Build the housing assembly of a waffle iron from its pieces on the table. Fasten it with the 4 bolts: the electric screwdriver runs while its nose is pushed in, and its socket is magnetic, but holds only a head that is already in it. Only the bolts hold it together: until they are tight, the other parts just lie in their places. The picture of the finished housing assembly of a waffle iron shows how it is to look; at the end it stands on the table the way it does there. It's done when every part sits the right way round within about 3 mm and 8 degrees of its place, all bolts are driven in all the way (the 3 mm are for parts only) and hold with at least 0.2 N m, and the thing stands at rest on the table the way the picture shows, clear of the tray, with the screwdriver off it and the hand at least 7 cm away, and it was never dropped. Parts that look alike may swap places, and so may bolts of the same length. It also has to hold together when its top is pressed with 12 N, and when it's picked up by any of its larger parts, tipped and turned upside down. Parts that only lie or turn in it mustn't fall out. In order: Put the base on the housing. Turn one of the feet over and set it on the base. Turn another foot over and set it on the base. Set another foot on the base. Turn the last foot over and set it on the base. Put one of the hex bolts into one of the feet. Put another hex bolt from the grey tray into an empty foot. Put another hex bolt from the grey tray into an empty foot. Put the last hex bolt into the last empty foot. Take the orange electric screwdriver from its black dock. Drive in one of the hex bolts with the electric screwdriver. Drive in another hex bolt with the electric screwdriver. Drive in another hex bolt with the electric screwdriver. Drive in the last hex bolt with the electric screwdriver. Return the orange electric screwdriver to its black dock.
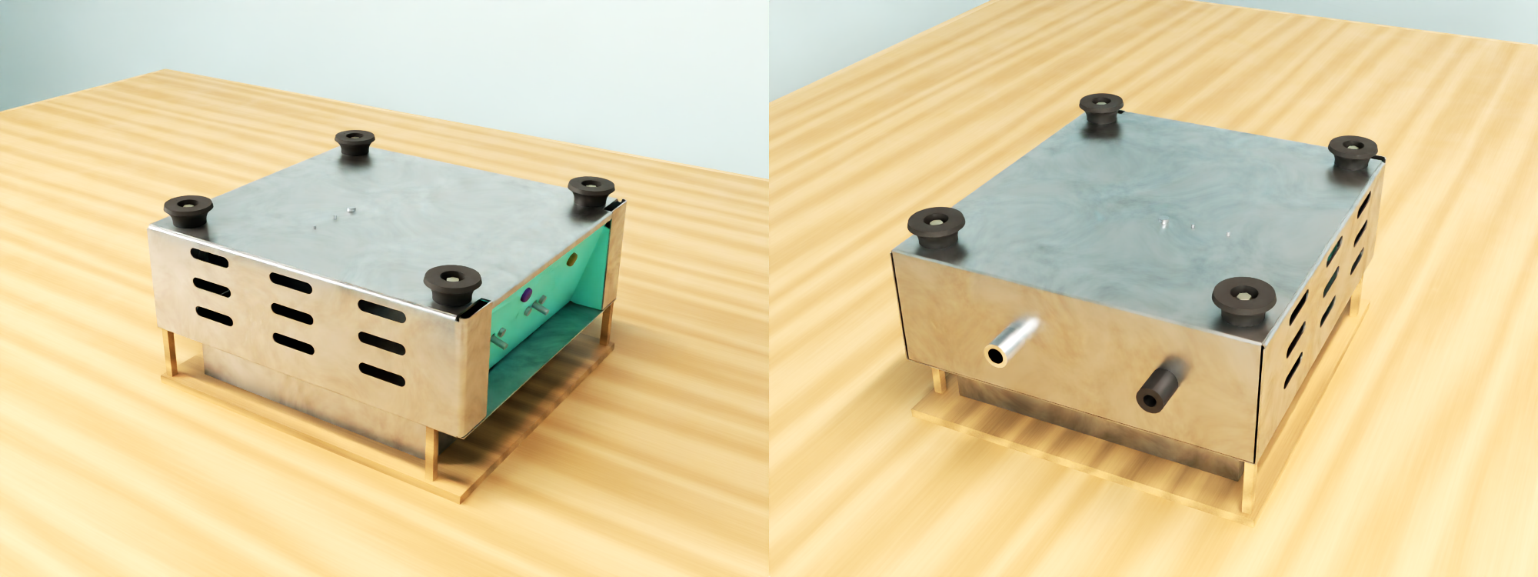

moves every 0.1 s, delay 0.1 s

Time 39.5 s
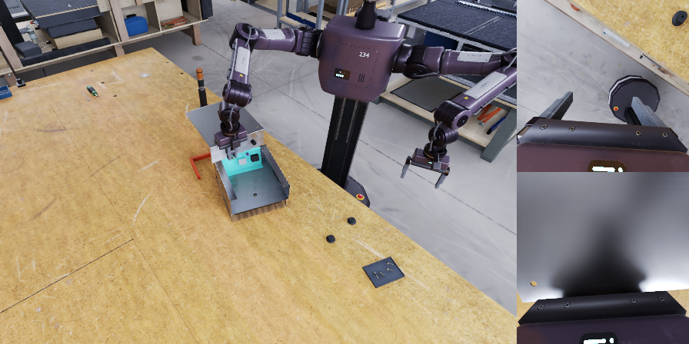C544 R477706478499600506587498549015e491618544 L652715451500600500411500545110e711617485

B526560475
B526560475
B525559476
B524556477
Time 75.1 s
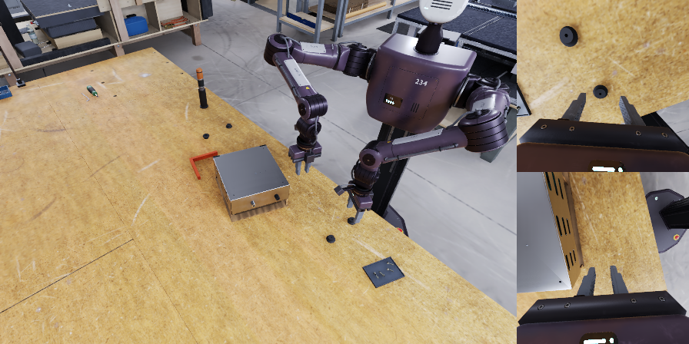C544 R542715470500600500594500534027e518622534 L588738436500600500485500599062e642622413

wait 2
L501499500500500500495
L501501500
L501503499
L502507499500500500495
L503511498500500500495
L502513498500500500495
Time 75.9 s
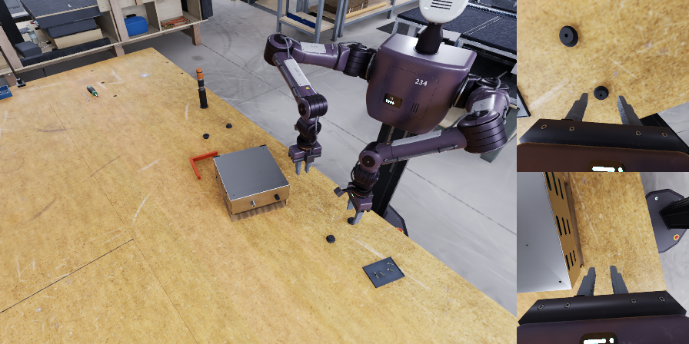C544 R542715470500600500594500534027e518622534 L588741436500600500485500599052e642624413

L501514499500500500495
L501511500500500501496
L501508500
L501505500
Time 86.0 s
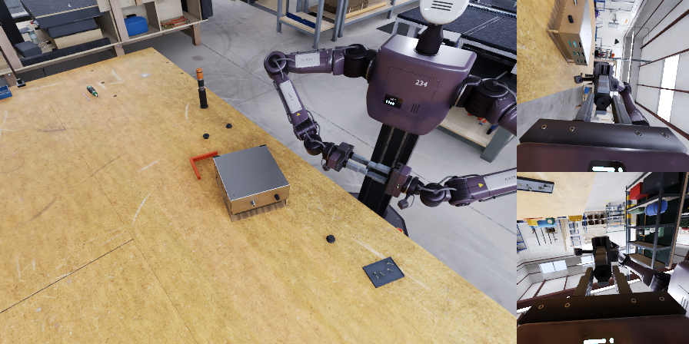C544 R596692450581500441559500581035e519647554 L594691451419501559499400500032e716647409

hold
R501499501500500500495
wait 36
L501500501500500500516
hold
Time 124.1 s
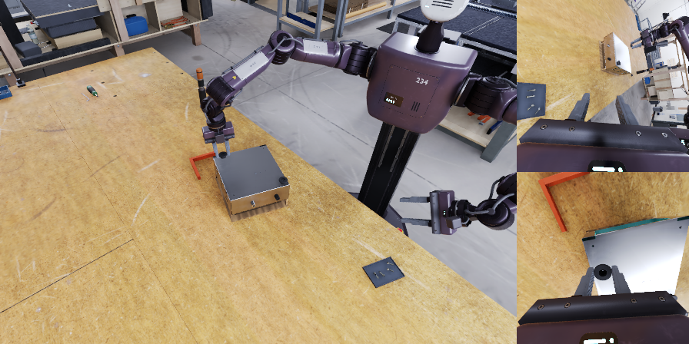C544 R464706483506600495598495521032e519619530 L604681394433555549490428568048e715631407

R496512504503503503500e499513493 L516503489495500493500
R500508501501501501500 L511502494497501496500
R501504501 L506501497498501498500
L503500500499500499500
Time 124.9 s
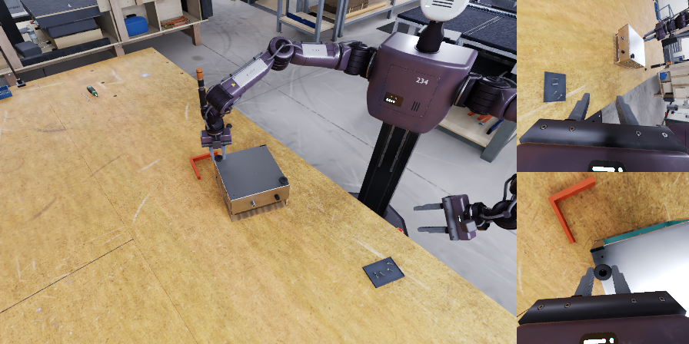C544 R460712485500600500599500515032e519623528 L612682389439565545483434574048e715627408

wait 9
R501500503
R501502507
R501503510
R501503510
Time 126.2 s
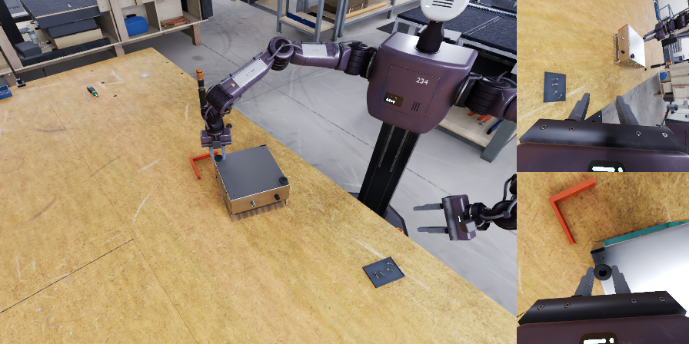C544 R460712487500600501599500515032e519623530 L612682389439565545483434573048e715627408

R501503509
R501503507
R501503505
R501503503
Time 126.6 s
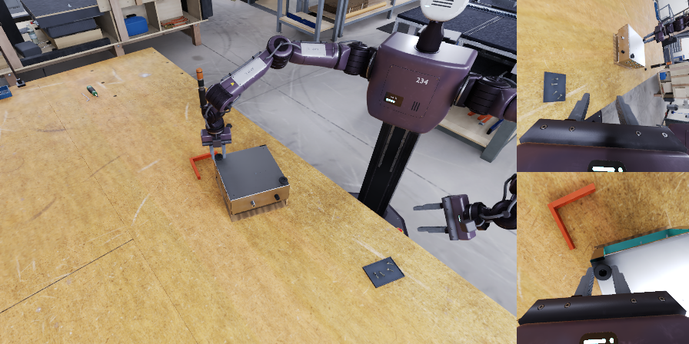C544 R460714490500600500599500516032e518624533 L612682389439565545483434574048e715627408

hold
R501501501500500501515e500507496
hold
hold
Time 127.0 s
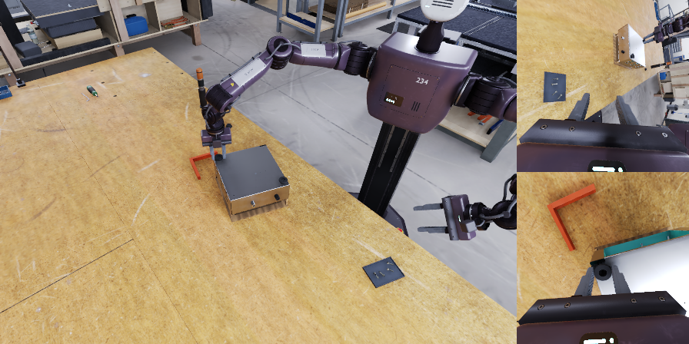C544 R459715490499600500599501516032e518625533 L612682389439565545484434574048e715628408

hold
hold
hold
hold
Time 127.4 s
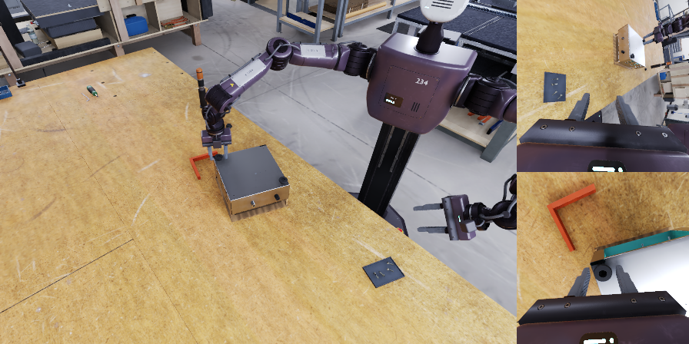C544 R459716490500600501599500516047e518626533 L612682389439565545483434574048e715628408

hold
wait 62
R502497501
R502495501
R502491501
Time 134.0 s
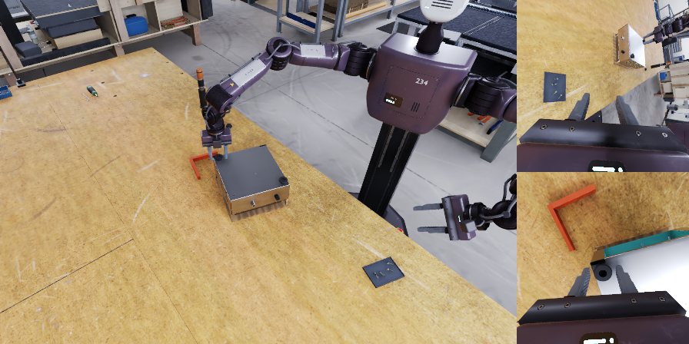C544 R459715490499600500599501515047e518625534 L612682389439565545483434574048e715628408

R502486500499500500500
R502481499497499502515
R501477498493498505500
R500476498488498509500 L501499501
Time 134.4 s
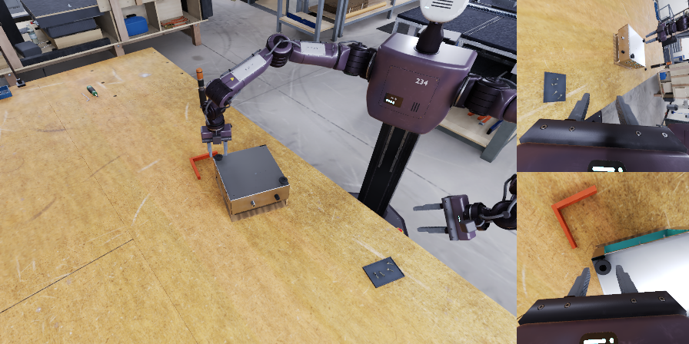C544 R459708490497600497599504517047e518622541 L612682389439565545483434573048e715628408

R500478496484497513500
R500483494482496514500
R500488493483496513500
R500492493486497511500
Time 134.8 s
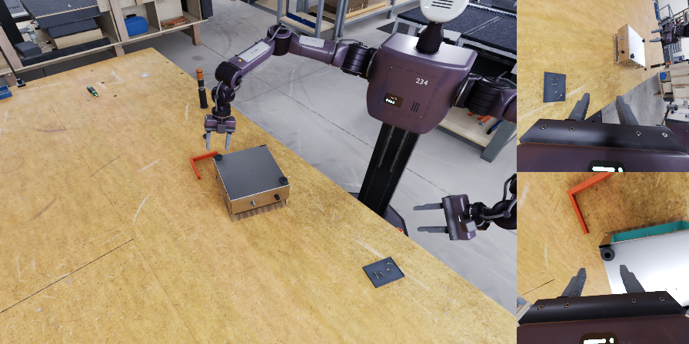C544 R459700487479594472595526518062e521626566 L612682389439565545484434574048e715628407

R500495495490498508500
R500498498494499504500
hold
hold
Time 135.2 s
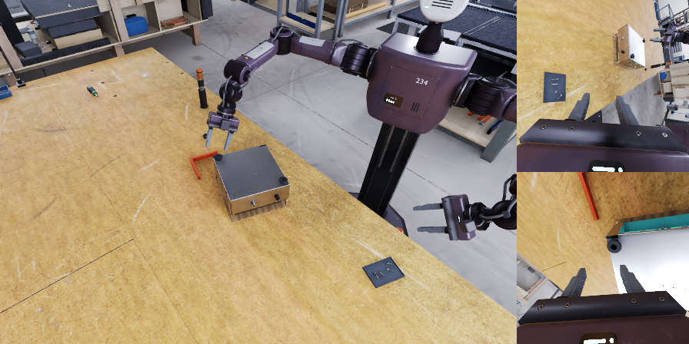C544 R458699485471587460591538516062e524630572 L612682389439565545483434573048e715628407

hold
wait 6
B500499499
B499492492
B498480480
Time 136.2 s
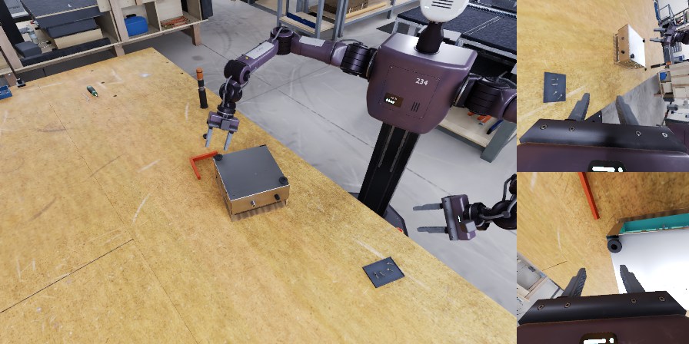C544 R458698486471587460591538516062e523630575 L611682389439565545484434574048e713628408

B496467466
R496502506 B494456455
B493450450
B493450450
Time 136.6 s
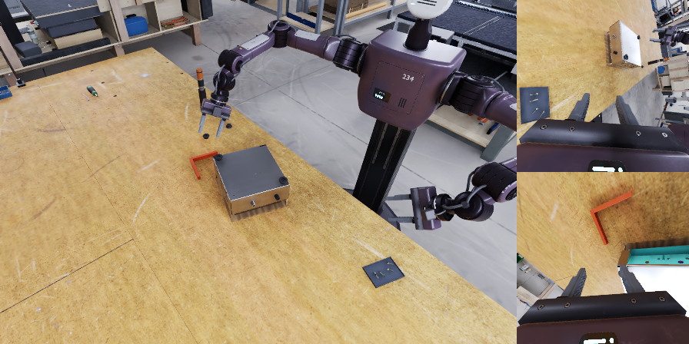C544 R444699519467587464593538505062e518630603 L584682405445565552492434575048e685628413

R503497499500500501500 B493454453
B494463461
B497475474
B499489488
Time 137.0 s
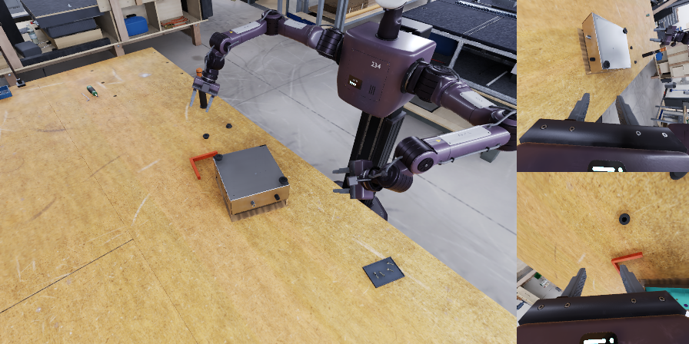C544 R432699562462587468592538492062e517630630 L556682430452566558502435576048e660628422

hold
hold
hold
hold
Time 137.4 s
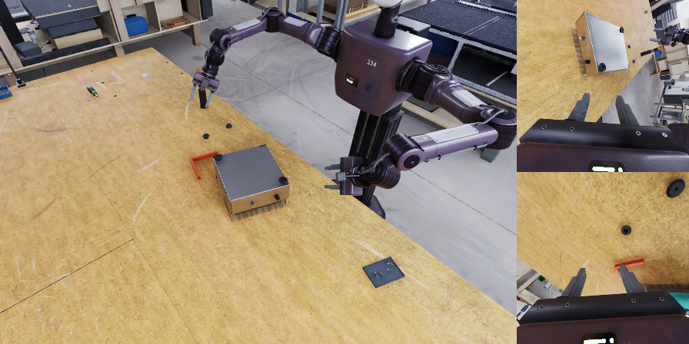C544 R432698562461587469592538492062e517630631 L555683429453565559503434575048e659628422

hold
hold
hold
hold
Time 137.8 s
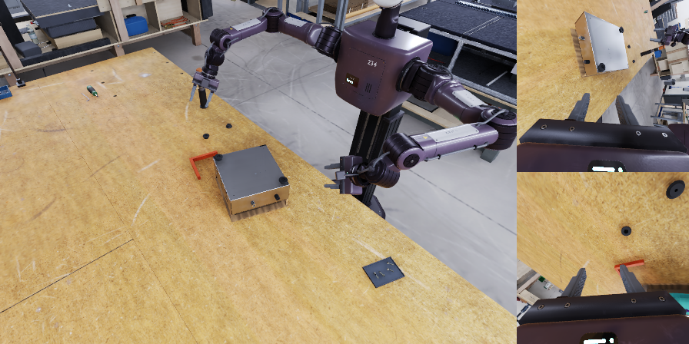C544 R431699564461587469592538492062e517630631 L554682431453566559503434575048e659628422

hold
hold
hold
hold
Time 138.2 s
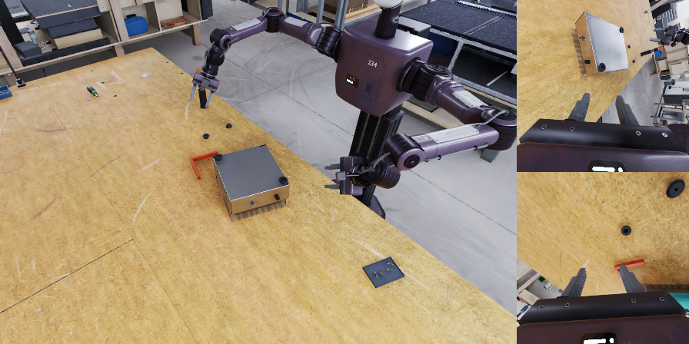C544 R431698564461587469592538492062e517630631 L554682431453565559503434575048e659628422

hold
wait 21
R501500500
R502505501502500498500
R503511501504500495500
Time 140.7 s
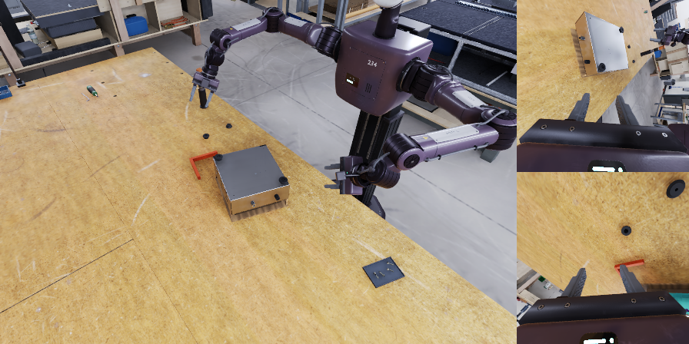C544 R431699564462587469592538492062e516629630 L554682431453565559503434575048e659628422

R504520501506500492500
R505529501508500490500
R505535501510500488500
R506540501512500486500
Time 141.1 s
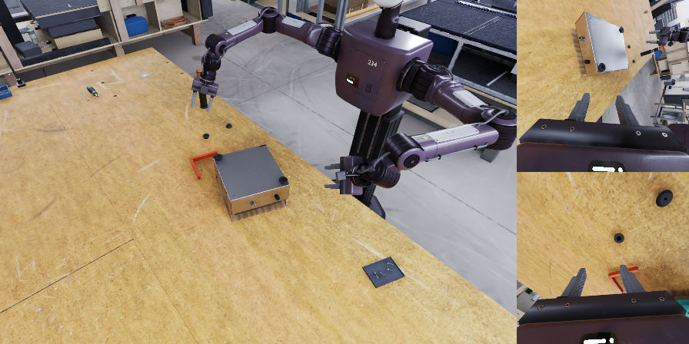C544 R432708564472593477596528495062e511627623 L554682431453565559503434575048e659628422

R506540501512500486500
R506538502510500487500
R505532501508500490500
R504527501506500493500e492524460
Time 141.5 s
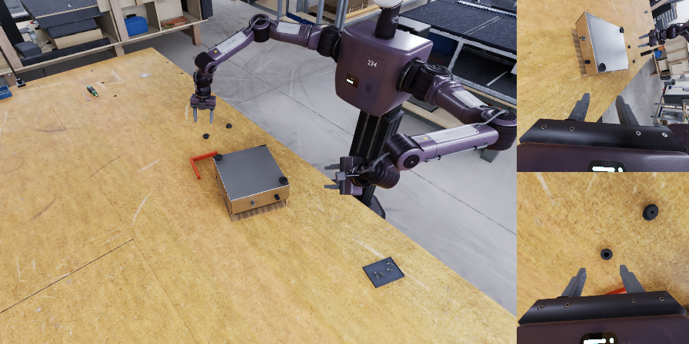C544 R435728565495600495600505498062e501632597 L554682430453565559503434575048e659628422

R503521501504500496500
R503516502
R501510501
R500506501
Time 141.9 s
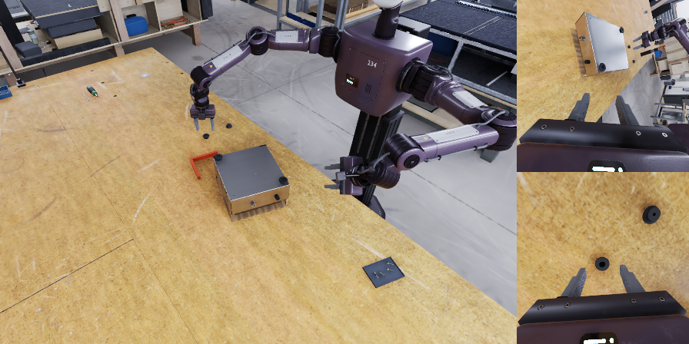C544 R435737565500600500600500498062e500638590 L554682431453565559503434575048e659628422

R501502500
hold
hold
hold
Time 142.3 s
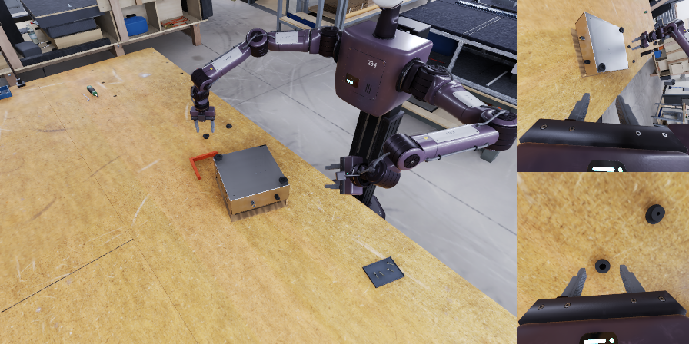C544 R435738565500600500600500498062e500639590 L554682431453565559503434575048e659628422

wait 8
R502499500500500500495
R502502500
R502505500
R501509499500500500495
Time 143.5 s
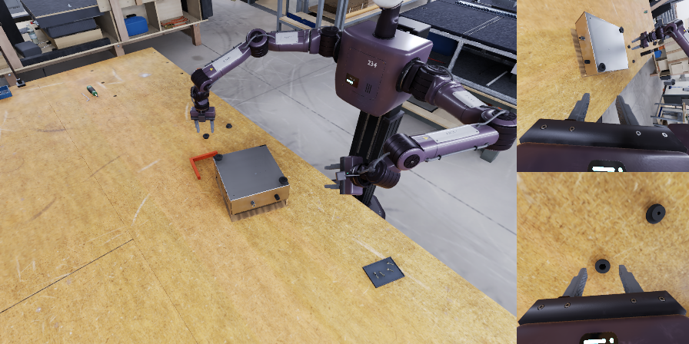C544 R435739565500600500600500498057e500639589 L554682431453565559503434575048e659628422

R501513499
R501513500500500500495
R502511500
R502507500
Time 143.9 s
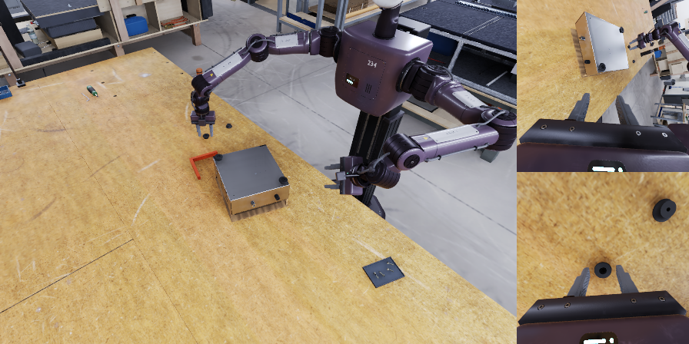C544 R435745564501600500600499498048e500643586 L554682431453565559503434575048e659628422

R502503501
R502501500
hold
R501499500500500500503
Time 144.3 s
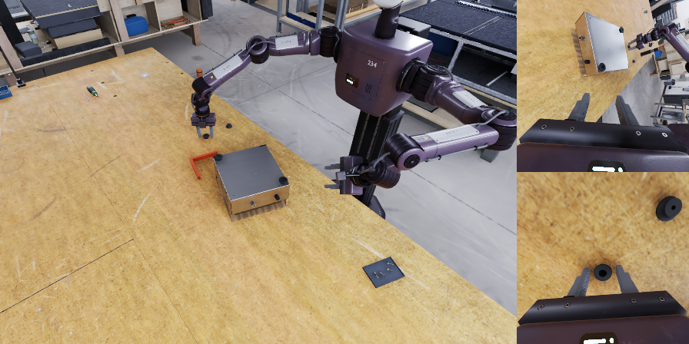C544 R435747564500600500600500498048e500644585 L554682431453565559503434575048e659628422

R501499501500500500495
R502499501
hold
hold
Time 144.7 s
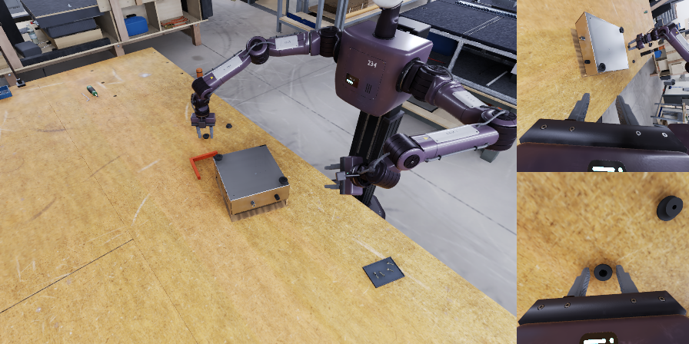C544 R435747564501600500600499498043e500645585 L554682431453565559503434575048e659628422

R502498501500500500495
hold
R502499501500500501495
hold
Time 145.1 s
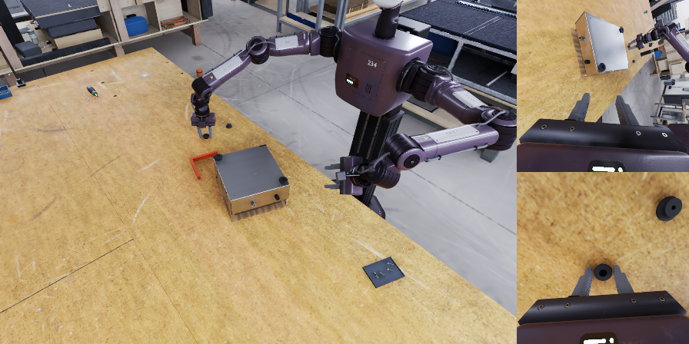C544 R435746564500600500600500498033e500644586 L554682431453565559503434575048e659628422

R502499500500500500495
R502499500
hold
hold
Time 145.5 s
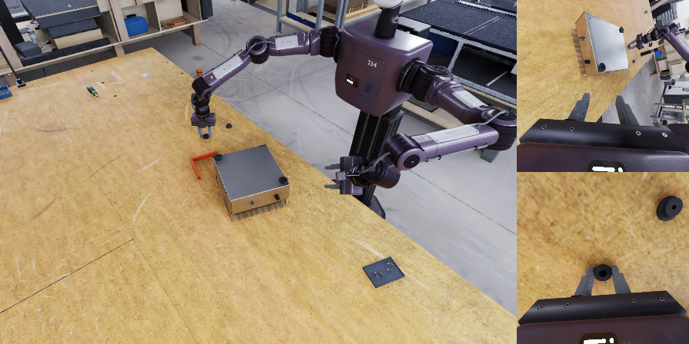C544 R435746564500600500600500498032e500644585 L554682431453565559503434575048e659628422

R502499501500500500495
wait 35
R502497501
R502494501
R502489500499500501500
R502483499499499502500
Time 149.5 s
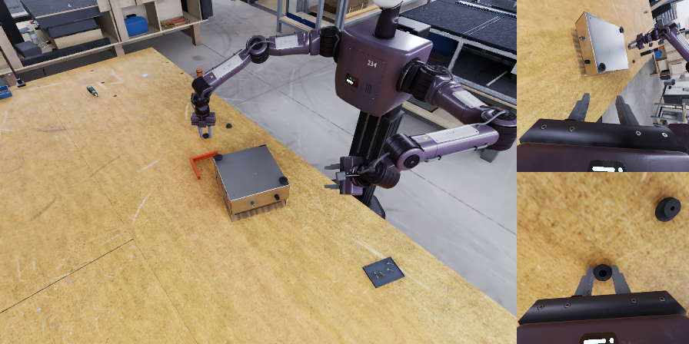C544 R435746564500600500600500498032e500644586 L554682431453565559503434575048e659628422

R504476498497496504500
R508469494495493507500
R513465489493490510500
R517463482491488513500
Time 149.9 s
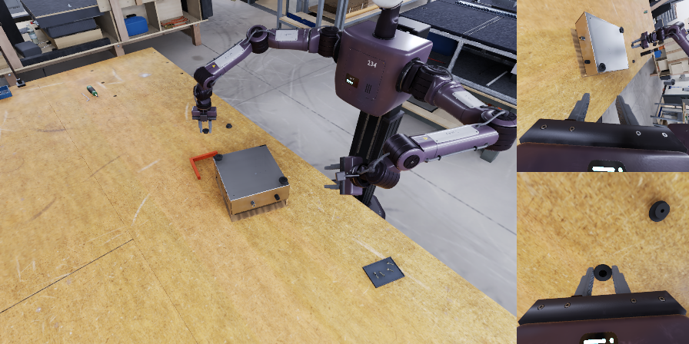C544 R437734562491599494599509506032e503634605 L554682431453565559503434575048e659628422

R522465477491486515500
R528470474493485515500
R531475472495486513500e515497526
R533478471496487512500
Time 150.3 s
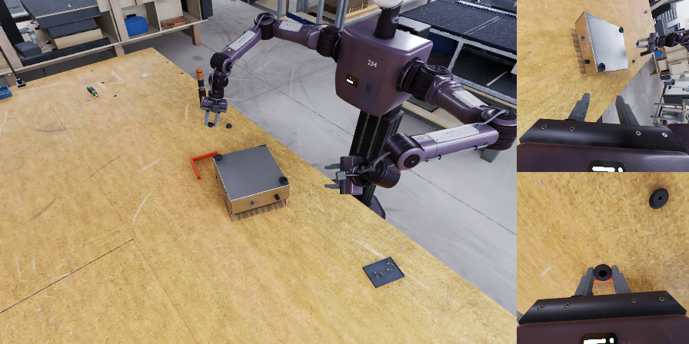C544 R447719552472594479591532524032e511632623 L554682431453565559503434575048e659628422

R534482471498487511500
R535485471500488509500
R536485470501488507500
R537486472502488505500
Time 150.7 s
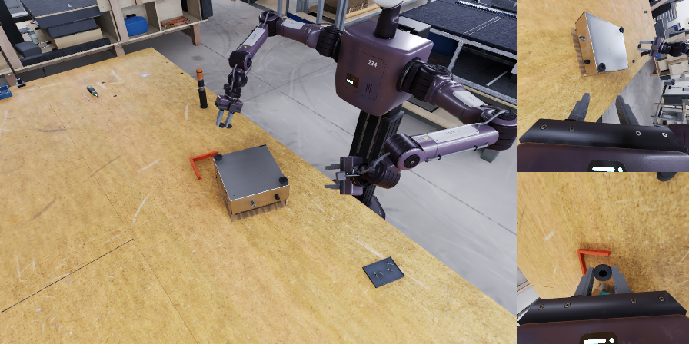C544 R462711538463588471579547540032e513632626 L554682431453565559503434575048e659628422

R538489473504489504500e490490483
R538492473506489503500
R538493473508488500500
R539494473509487498500
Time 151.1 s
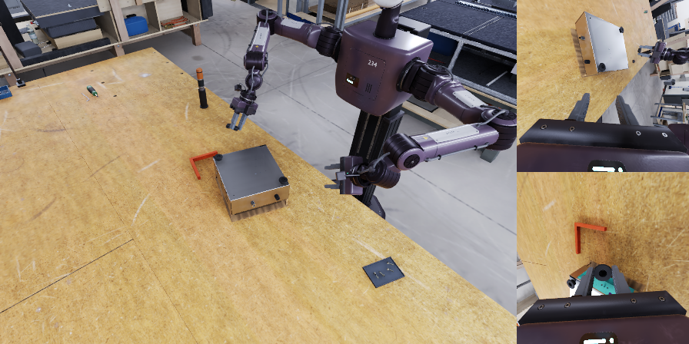C544 R479707526463588471568547557032e508627616 L554682431453565559503434575048e659628422

R539495473510487496500
R541498473512486493500e486482447
R541500475514484491500
R538499477515483488500e496482443
